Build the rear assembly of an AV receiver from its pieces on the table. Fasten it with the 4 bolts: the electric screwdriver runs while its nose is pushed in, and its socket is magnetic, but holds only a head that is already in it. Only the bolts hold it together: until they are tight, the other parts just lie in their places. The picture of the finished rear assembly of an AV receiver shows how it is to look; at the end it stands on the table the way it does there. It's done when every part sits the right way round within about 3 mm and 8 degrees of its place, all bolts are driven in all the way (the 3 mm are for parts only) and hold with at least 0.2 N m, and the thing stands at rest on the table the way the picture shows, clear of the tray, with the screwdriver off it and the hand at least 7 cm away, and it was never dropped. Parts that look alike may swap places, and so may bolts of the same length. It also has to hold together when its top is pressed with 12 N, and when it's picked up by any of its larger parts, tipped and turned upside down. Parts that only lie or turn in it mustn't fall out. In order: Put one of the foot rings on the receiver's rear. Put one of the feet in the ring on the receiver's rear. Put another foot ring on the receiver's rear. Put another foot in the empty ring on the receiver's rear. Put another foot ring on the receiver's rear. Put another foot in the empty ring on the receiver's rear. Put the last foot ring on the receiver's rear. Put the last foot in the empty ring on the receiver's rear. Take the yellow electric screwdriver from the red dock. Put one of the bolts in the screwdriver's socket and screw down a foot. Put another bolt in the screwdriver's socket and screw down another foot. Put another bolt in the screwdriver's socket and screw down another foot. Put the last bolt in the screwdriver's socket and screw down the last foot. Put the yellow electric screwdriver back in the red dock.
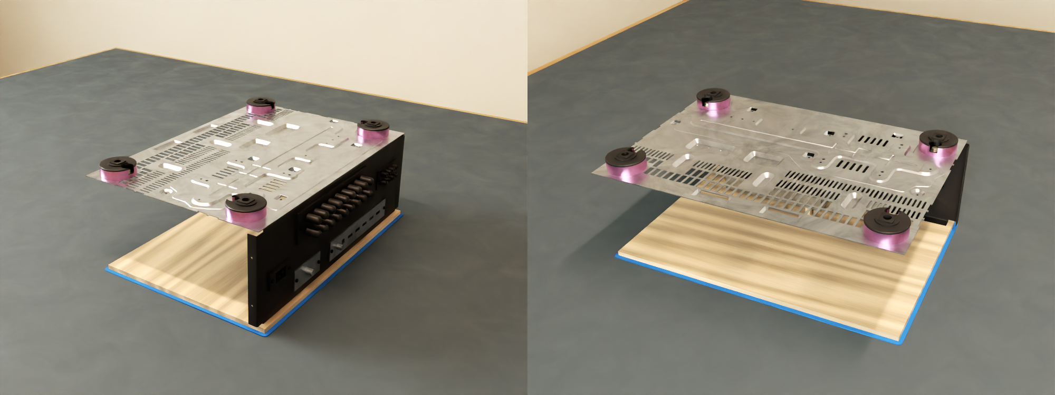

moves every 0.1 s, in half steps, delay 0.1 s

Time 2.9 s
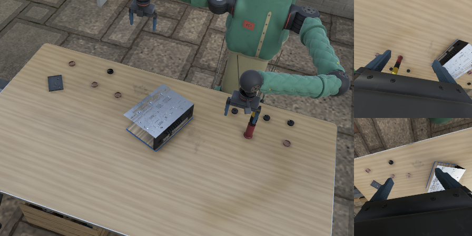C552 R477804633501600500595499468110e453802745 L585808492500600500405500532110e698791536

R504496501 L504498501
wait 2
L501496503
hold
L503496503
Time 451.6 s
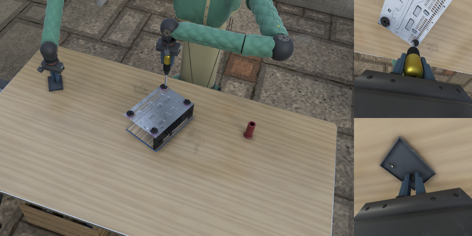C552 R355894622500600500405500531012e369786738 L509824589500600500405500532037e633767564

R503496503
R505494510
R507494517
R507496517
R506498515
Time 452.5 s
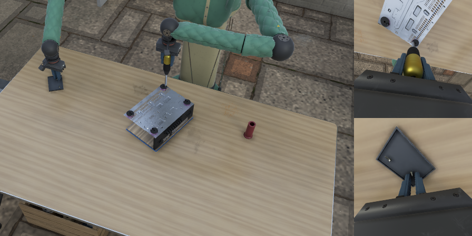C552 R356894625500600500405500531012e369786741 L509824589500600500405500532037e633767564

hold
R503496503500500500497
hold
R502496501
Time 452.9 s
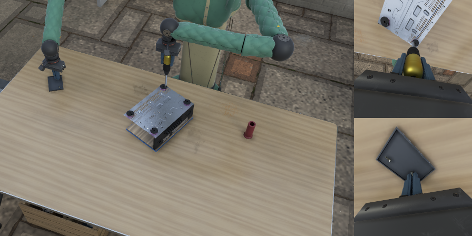C552 R356894626500600500405500531002e369786741 L509824589500600500405500532037e633767564

hold
hold
hold
hold
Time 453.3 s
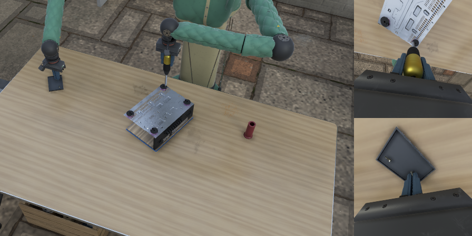C552 R356895625500600500405500531002e369786741 L509824589500600500405500532037e633767564

hold
hold
hold
hold
hold
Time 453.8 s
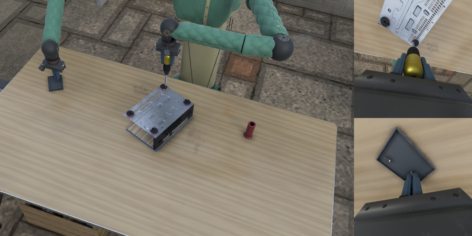C552 R356895625500600500405500531002e369786741 L509824589500600500405500532037e633767564

hold
hold
hold
hold
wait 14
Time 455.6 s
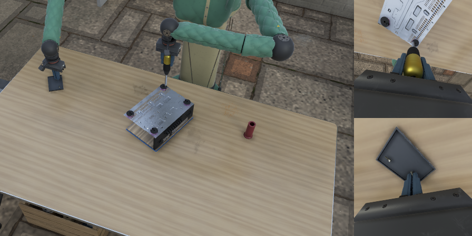C552 R356895625500600500405500531002e369786741 L509824589500600500405500532037e633767564

hold
hold
hold
hold
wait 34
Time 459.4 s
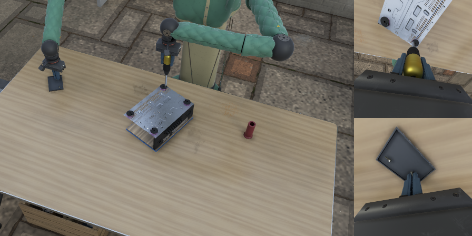C552 R356895625500600500405500531002e369786741 L509824589500600500405500532037e633767564

hold
hold
hold
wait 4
L502500501
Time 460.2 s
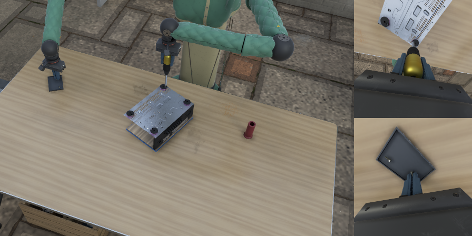C552 R356895625500600500405500531002e369786741 L509824589500600500405500532037e633767564

L502506501
L502510501
L502508501
L502504501
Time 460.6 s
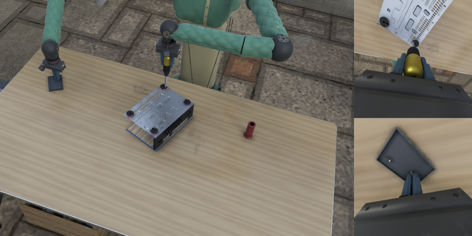C552 R356895625500600500405500531002e369786741 L509827588500600500405500532037e633768564

hold
hold
hold
hold
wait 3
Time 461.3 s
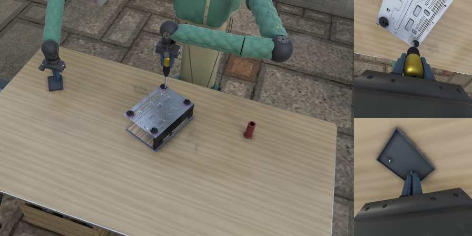C552 R356895625500600500405500531002e369786741 L509827588500600500405500532037e633769564

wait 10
L504496501
L504498501
L504500501
L504500501
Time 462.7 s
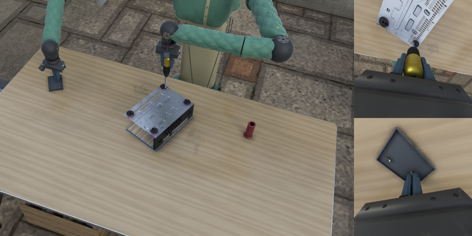C552 R356895625500600500405500531002e369786741 L509828588500600500405500532037e633769564

L504500501
hold
L503498503
L504498501
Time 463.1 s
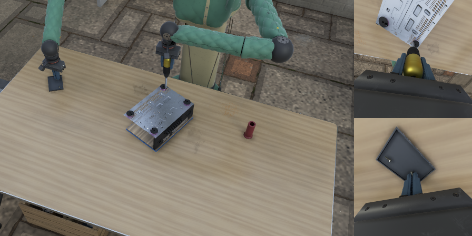C552 R356895625500600500405500531002e369786741 L509829588500600500405500532037e633770564

L504500501
hold
L504498501
L504498501
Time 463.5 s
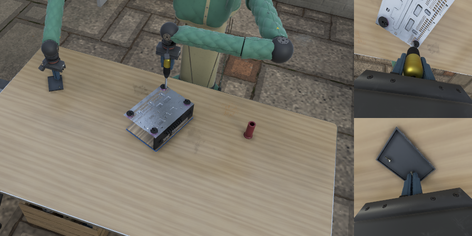C552 R356895625500600500405500531002e369786741 L509830588500600500405500532037e633770564

L504500501
L504496501
hold
hold
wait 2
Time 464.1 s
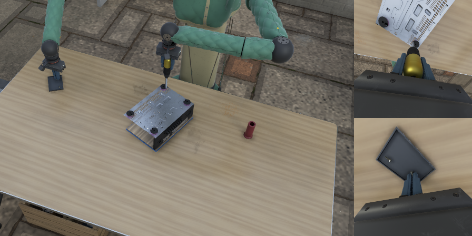C552 R356895625500600500405500531002e369786741 L510830588500600500405500532037e634770564

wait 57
L501496503
L499496502
L497496501
L497496501
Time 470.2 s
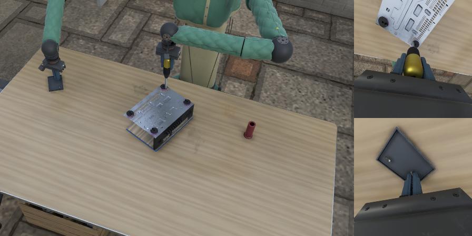C552 R356895625500600500405500531002e369786741 L509830588500600500405500532037e633770564

hold
L501494503
hold
L504494501
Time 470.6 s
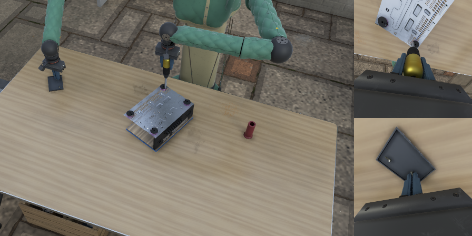C552 R356895625500600500405500531002e369786741 L509830588501600500405501532037e632770564

hold
L504494501
L504496501
hold
hold
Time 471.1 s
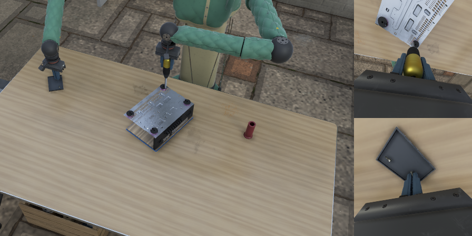C552 R356894625500600500405500531002e369786741 L509830588500600500405500532037e633770564

hold
hold
hold
hold
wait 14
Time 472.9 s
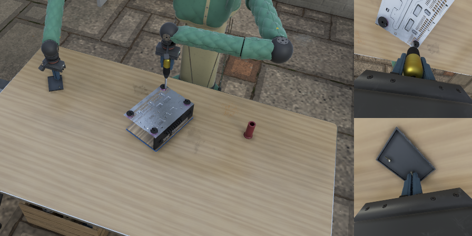C552 R356895625500600500405500531002e369786741 L509830588500600500405500532037e633770564

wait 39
L503494503
hold
L504494501
hold
hold
